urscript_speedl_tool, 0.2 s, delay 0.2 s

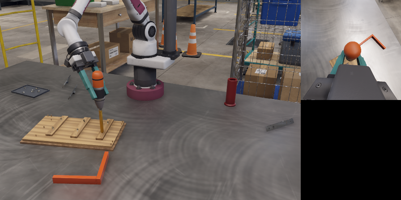R -167 389 917, 43 79 -44, -71 0 -70, 35. Camera 1318, 0 41 91, 100 1 0

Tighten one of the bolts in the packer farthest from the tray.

speedl(in_tool([0.000, 0.000, 0.000, 0.00, 0.00, 0.00]), a=5)
rq_move(255)
